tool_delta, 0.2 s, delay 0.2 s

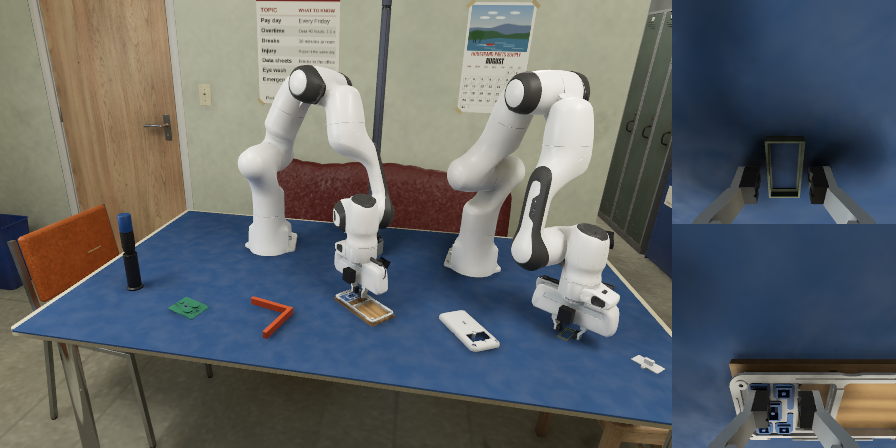R 83 653 1145, 0 100 0, 60 0 -80, 21. L 622 665 984, 0 100 0, 65 0 -76, 35. Camera 681, 1 36 93, 100 -2 0

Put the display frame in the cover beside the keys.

R500500500 L501500500500500500497
